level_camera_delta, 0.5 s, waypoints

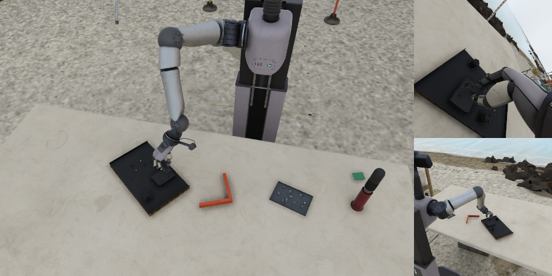R -182 1032 748, 1 100 1, -81 1 -59, 12, tips 13 25 105, 21 49 106, 5 50 105, -9 36 47. Base. Camera 1125, -1 76 65, 100 1 0

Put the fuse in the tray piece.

R379510465499493501488t502519494i498489496m500493496r500500500 B500500500
